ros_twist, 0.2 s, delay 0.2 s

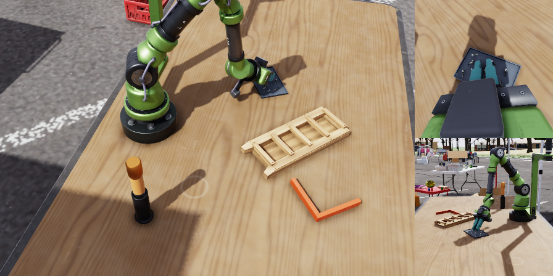R 324 289 34, 39 71 -59, 88 -48 0, 13. Camera 374 -795 888, -16 65 -74, 97 24 1

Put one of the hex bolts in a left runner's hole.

twist: {linear: {x: 0.000, y: 0.000, z: -0.025}, angular: {x: 0.00, y: 0.00, z: 0.00}}
gripper: {position: 0.013}
